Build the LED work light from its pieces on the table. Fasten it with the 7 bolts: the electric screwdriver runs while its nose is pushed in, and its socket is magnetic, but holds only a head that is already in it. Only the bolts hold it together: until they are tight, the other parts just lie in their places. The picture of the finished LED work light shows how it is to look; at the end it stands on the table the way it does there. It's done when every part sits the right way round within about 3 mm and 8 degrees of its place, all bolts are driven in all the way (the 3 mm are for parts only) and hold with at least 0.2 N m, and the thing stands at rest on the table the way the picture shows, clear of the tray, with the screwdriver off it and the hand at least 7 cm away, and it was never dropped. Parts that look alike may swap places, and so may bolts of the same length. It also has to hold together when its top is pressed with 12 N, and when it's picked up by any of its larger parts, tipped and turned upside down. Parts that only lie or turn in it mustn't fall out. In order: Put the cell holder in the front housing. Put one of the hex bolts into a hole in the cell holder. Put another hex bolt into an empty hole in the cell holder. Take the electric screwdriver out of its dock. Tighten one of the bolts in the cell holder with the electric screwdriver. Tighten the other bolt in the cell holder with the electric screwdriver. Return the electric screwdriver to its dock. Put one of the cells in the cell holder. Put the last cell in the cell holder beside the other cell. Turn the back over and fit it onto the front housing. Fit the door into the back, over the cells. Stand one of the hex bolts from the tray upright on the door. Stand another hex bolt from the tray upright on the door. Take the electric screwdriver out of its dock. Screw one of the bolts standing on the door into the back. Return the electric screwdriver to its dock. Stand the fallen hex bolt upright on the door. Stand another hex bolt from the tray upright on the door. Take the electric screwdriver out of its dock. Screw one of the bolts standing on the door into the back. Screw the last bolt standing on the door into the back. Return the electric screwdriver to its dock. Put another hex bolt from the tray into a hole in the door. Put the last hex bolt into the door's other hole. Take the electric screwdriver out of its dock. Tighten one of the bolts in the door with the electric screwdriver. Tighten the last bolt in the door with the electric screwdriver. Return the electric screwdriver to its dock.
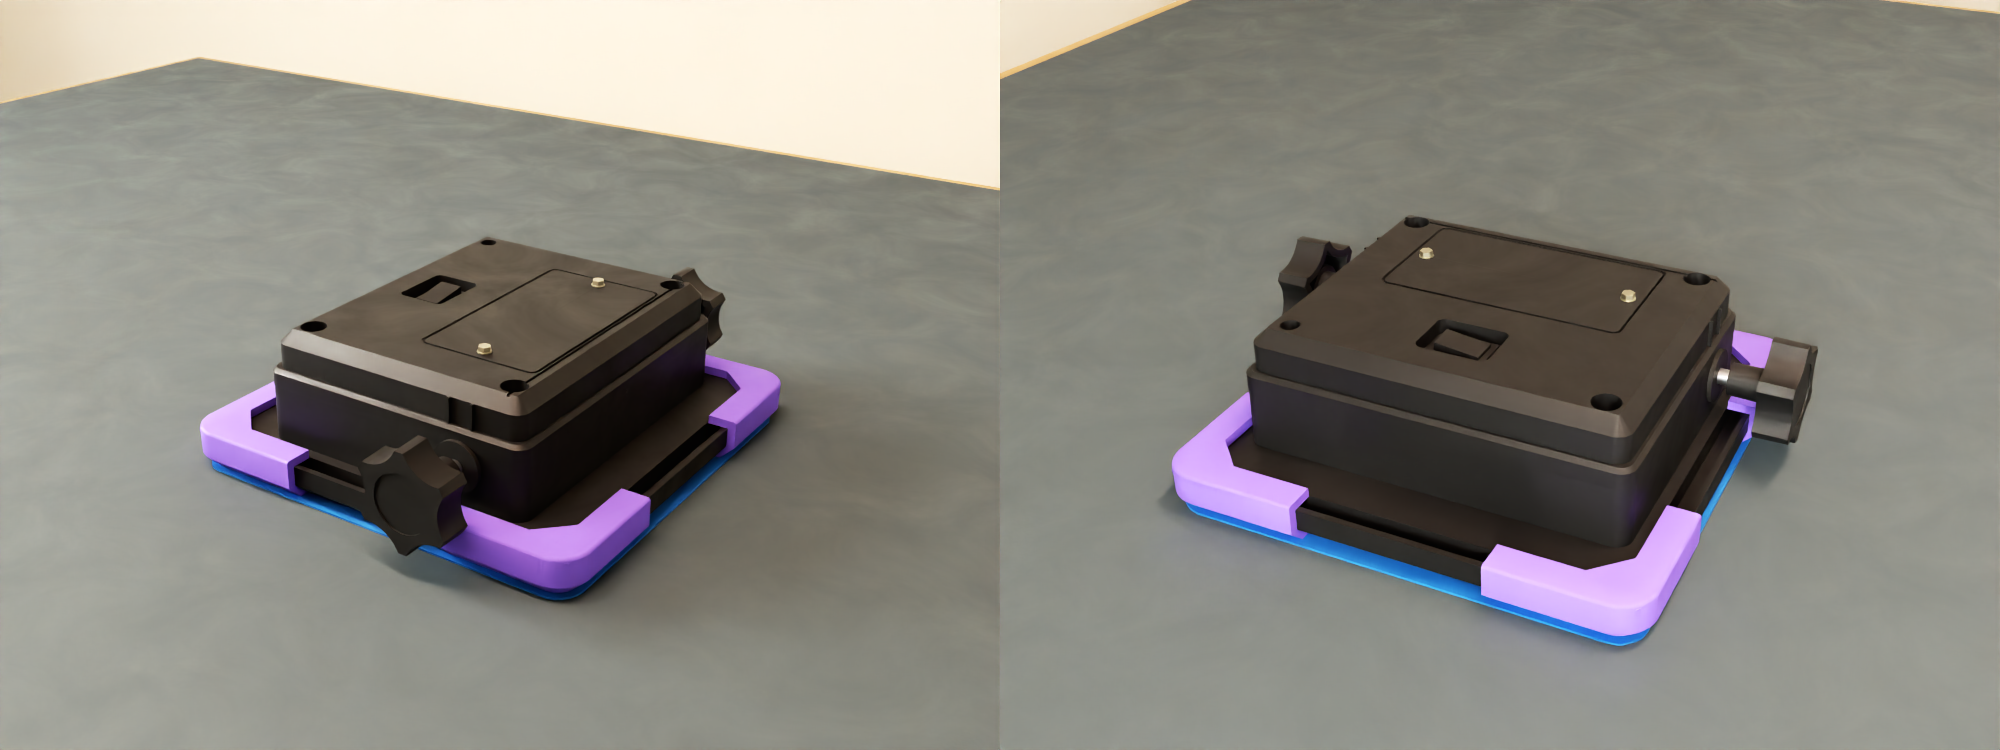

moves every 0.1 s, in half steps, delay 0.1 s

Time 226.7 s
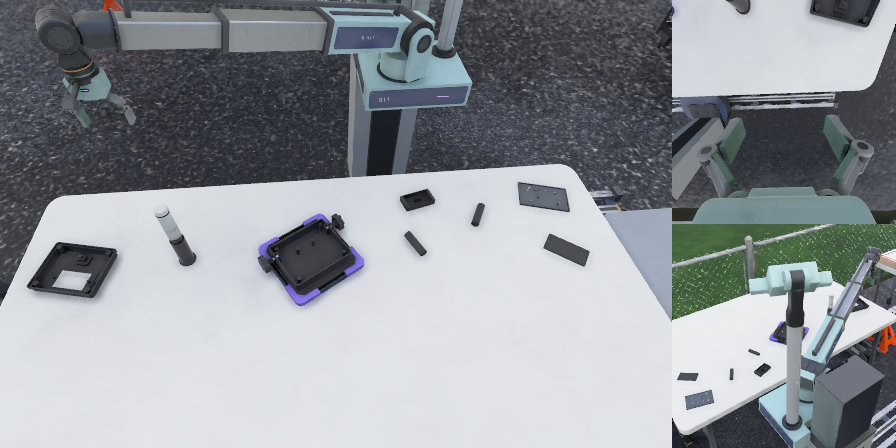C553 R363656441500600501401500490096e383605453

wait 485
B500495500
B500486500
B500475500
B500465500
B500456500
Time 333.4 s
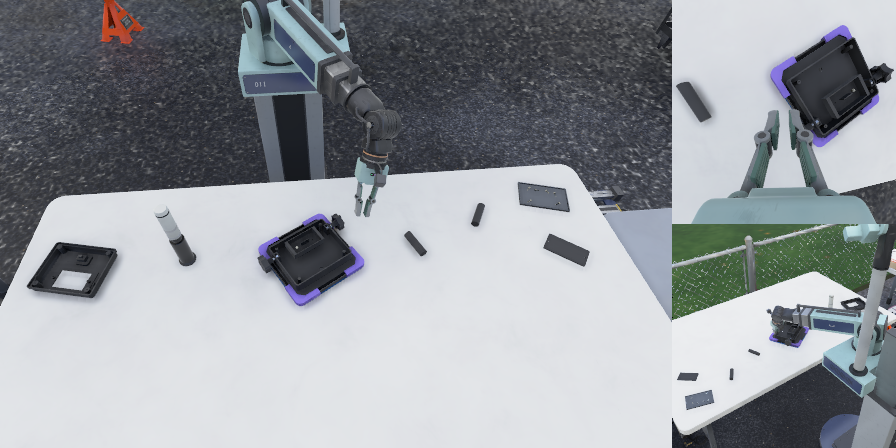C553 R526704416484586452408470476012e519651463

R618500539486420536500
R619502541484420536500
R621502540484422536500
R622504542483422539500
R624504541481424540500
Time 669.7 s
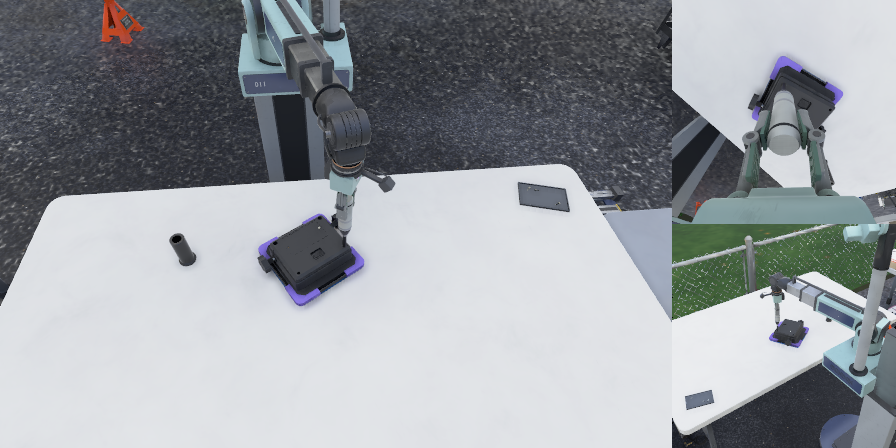C553 R507681397499600499462499408033e499626421

hold
hold
hold
hold
hold
hold
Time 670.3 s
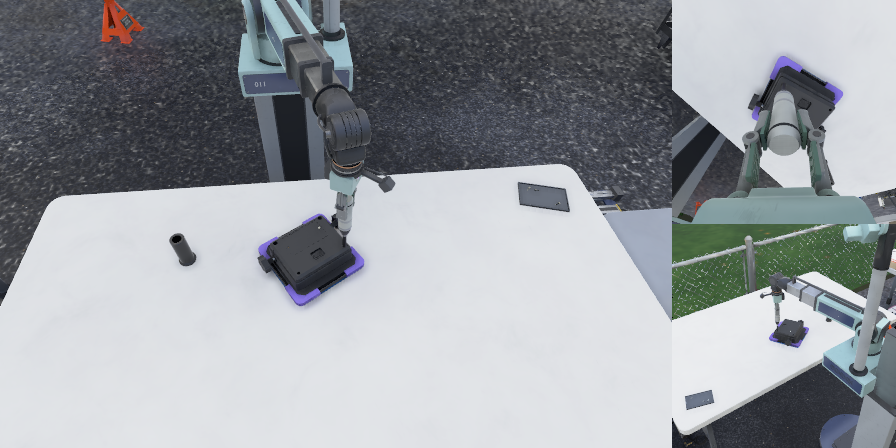C553 R507681397499600499462499408033e499626421

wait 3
R500490500
R500464500
R502446499
R502434499
R500446500
hold
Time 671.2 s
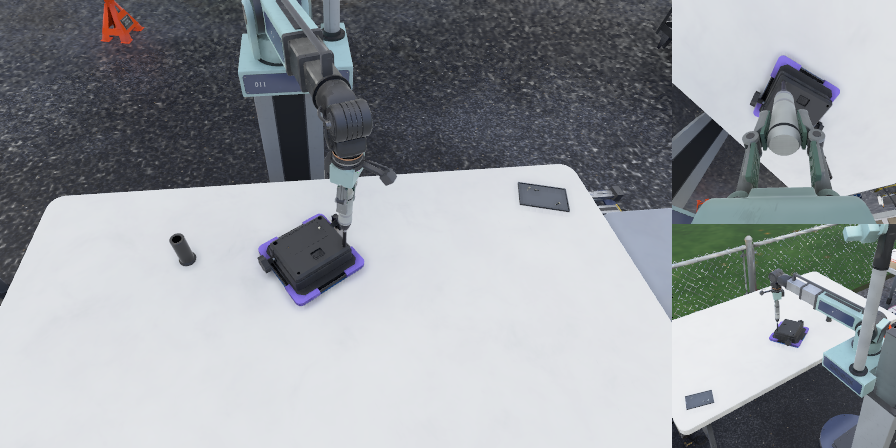C553 R507672396499600499462499408033e499618420

R500486500
hold
hold
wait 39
R497496504
R484490512497498499500
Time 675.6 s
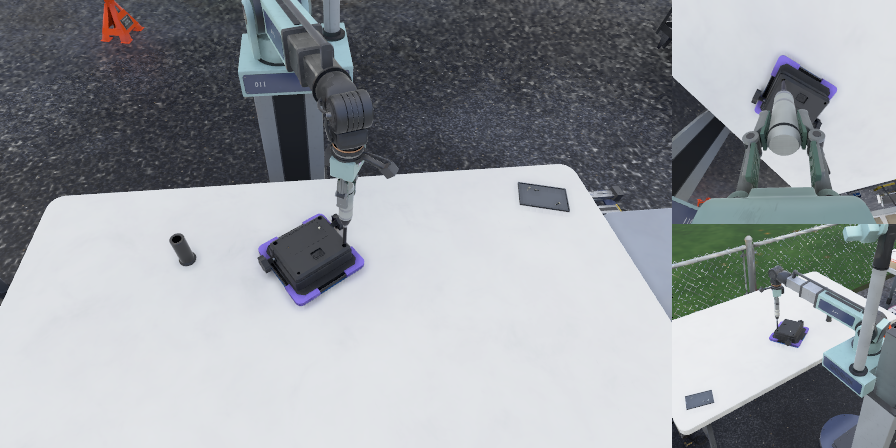C553 R507671396499600499462499408033e499617420

R467482524497492499500
R447472538497482499500
R436468548497474499500
R432470552500466500500
R436476551500466500500
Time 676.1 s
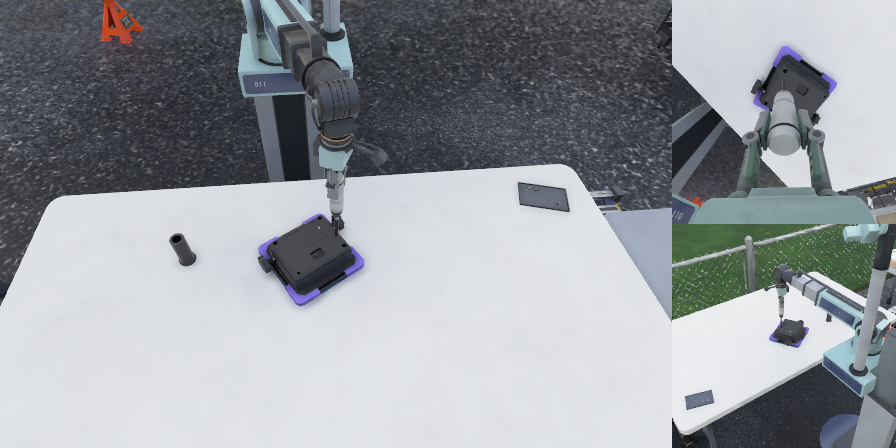C553 R497666404500600497474497403033e490613429

R448490540503470501500
R463502529503478501500
R479506517503486501500
hold
hold
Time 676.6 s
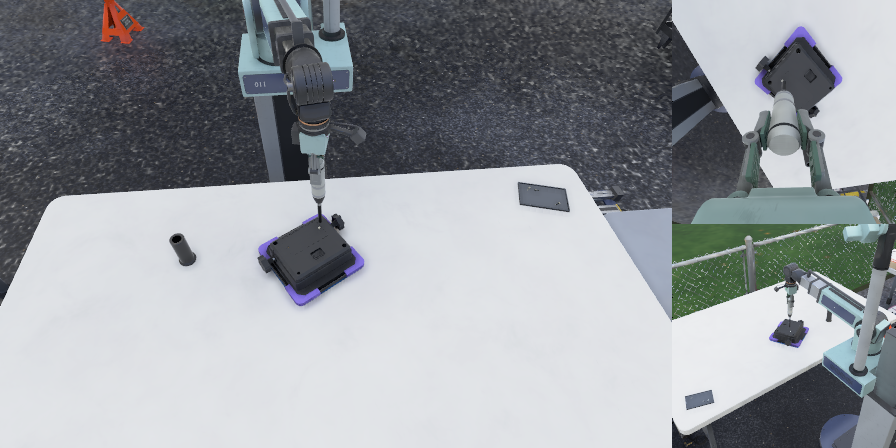C553 R489665410500600499489499401033e483613434

hold
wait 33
R500498500500512500500
R500498500500530500500
R500498500500542500500
R500498500502546499500
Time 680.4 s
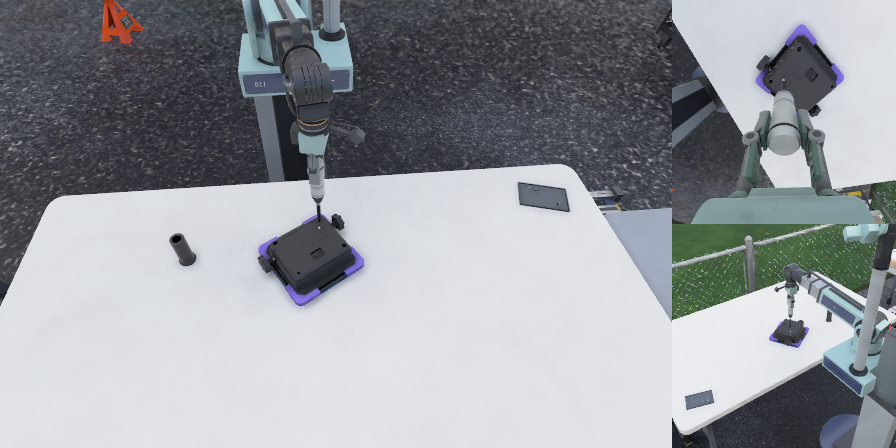C553 R489665410500600499480499402033e483613434

R500498500502536499500
hold
hold
hold
hold
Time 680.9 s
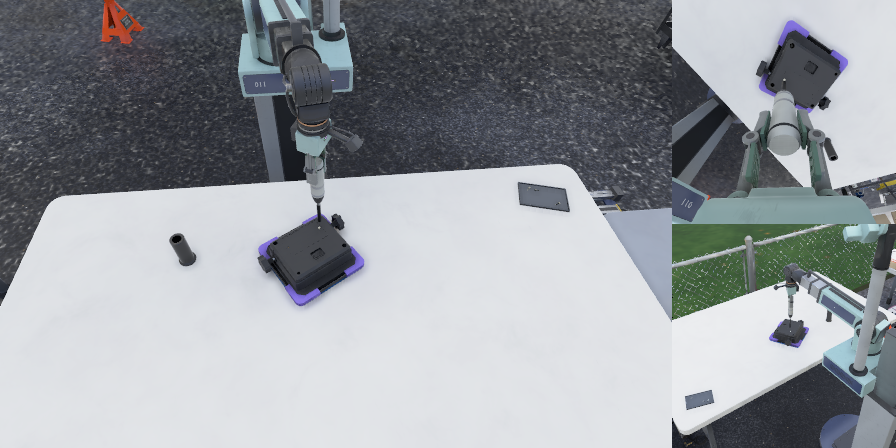C553 R489666410500600500462500407033e483613434

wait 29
R500506500
R500522500
R499540498501498502500
R499542498
R499530498
hold
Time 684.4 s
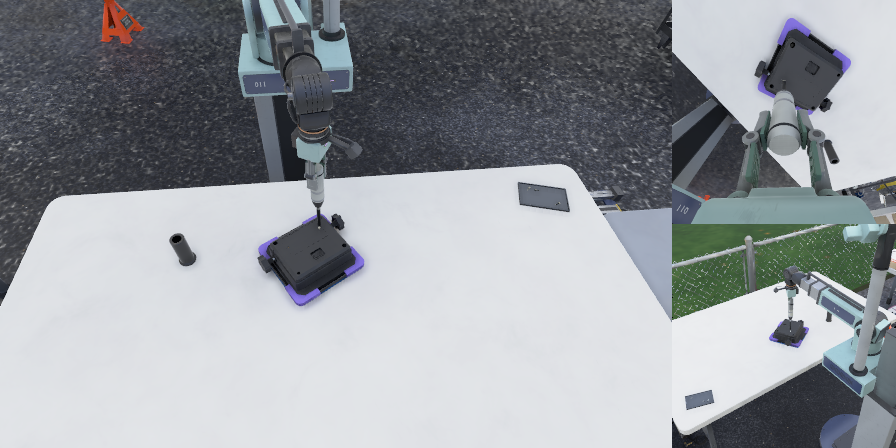C553 R489672409499600500463500407033e483619433

hold
hold
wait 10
R499498503497500499500
R498498505
hold
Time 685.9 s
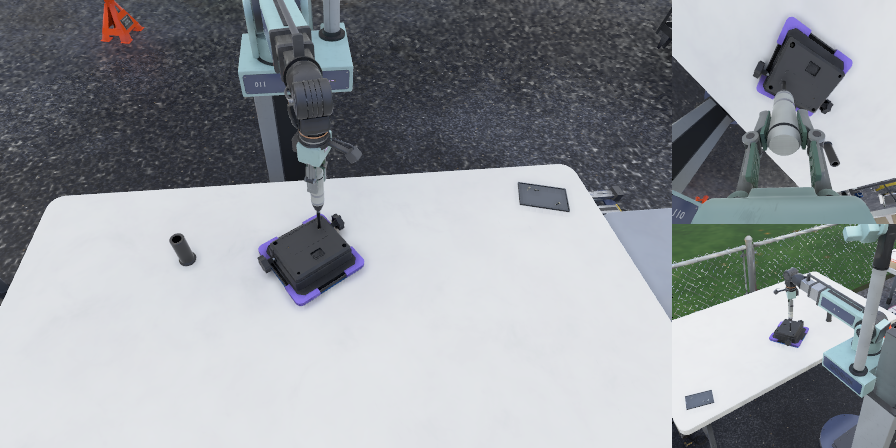C553 R489673410500600499463499407033e483619434

hold
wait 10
R500500500
R500502500
R500504500
hold
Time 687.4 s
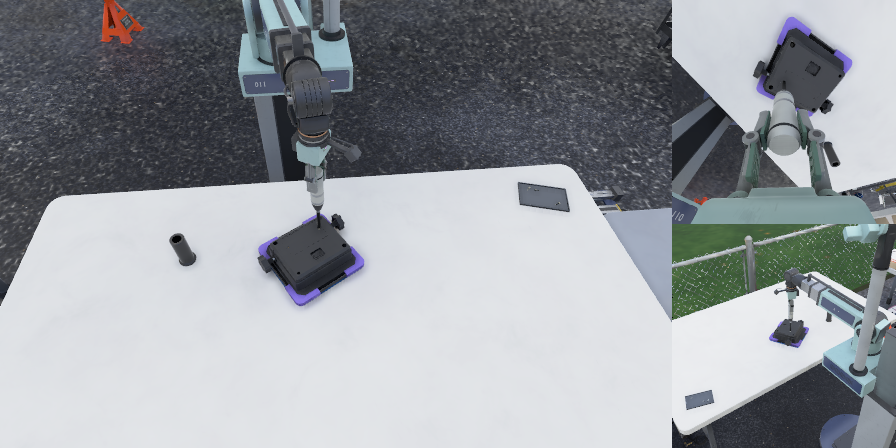C553 R489673410500600499463499407033e483620435

hold
hold
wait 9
R500500500498496501500
R500500500498472501500
R499498498498442501500
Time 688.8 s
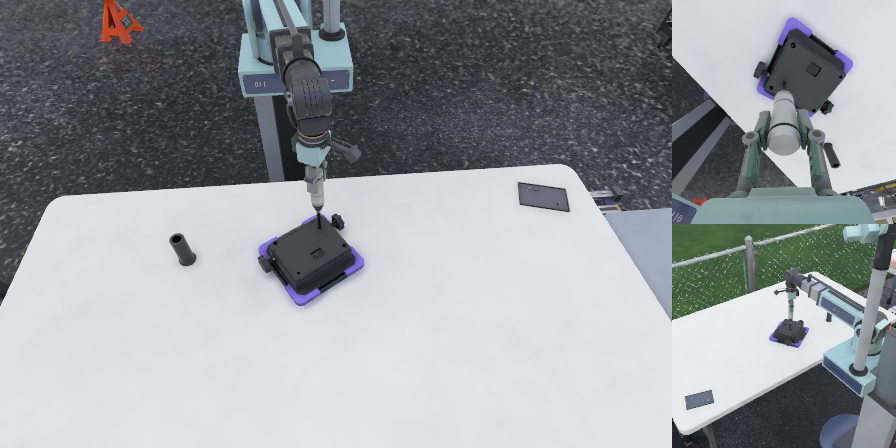C553 R489674410500600499466499406033e483620435

R499498498498418501500
R499498498498408501500
R499498498498404501500
R499496498498406501500
R499478498498430501500
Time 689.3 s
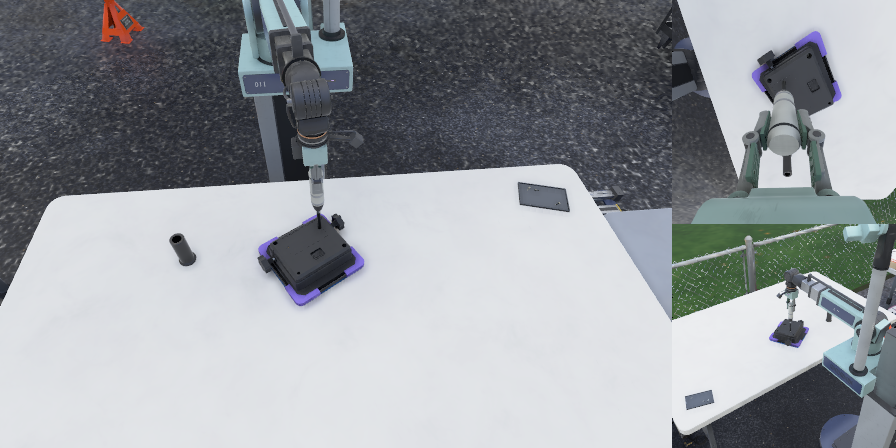C553 R489673410501600499534499406033e482620434

R495458498
R469450486496492500500
R435456471493512499500
R402474458494520501500
R388488451495524503500
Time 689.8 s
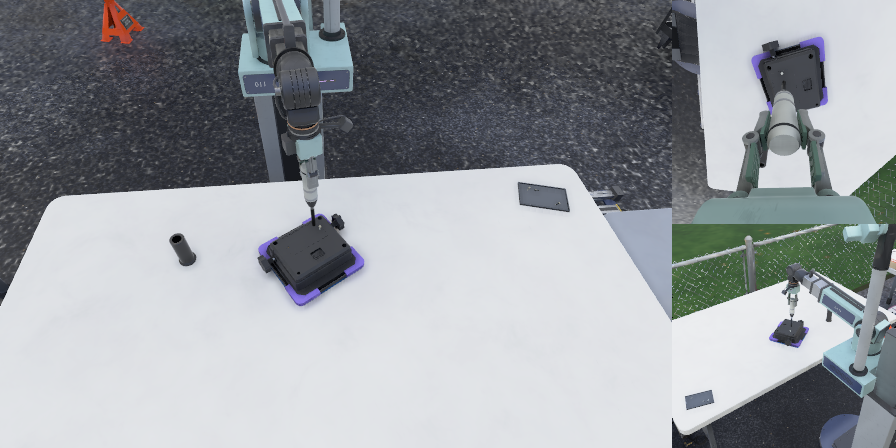C553 R481666406502600496539496408033e475614432

R390504455501524502500
R401514459503522501500
R423524468505516502500
R448526478505510502500
R472520489
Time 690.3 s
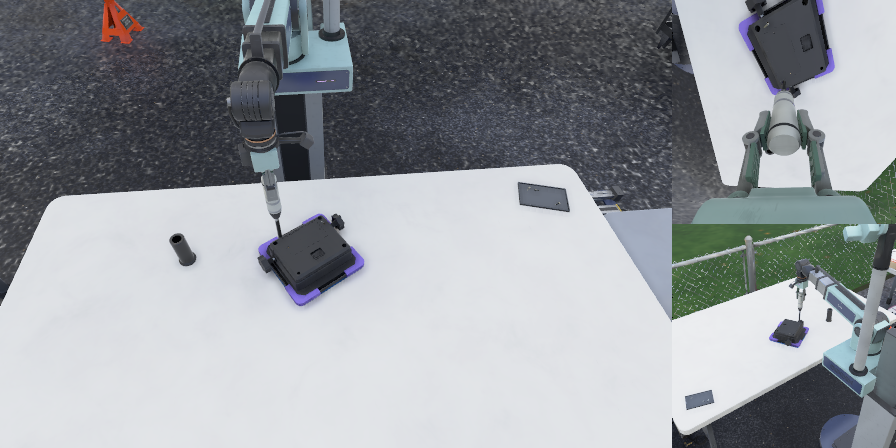C553 R461670398500600499525498403033e460616424

hold
hold
hold
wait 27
R500504500
R498516501
